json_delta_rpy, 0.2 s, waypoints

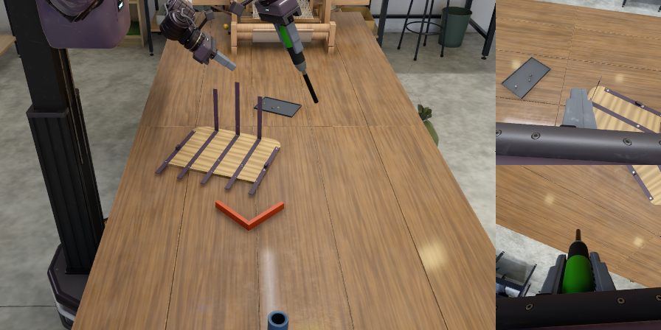R 587 -261 1198, 41 -1 -91, -46 86 -21, 30. L 432 64 1005, 78 5 -62, 6 -100 0, 0. Base. Camera 479 -1410 1655, 0 82 -57, 100 0 0

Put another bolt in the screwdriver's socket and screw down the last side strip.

{"right": {"position": {"x": -3.5, "y": -4.1, "z": 1.8}, "rotation": {"roll": 0.2, "pitch": -0.2, "yaw": -0.1}, "grip": 0.00}, "left": {"position": {"x": -2.9, "y": -3.6, "z": 1.8}, "rotation": {"roll": 0.2, "pitch": 0.0, "yaw": -0.1}}, "base": {"forward": 11.6, "left": 20.2, "turn_left": -0.1}}
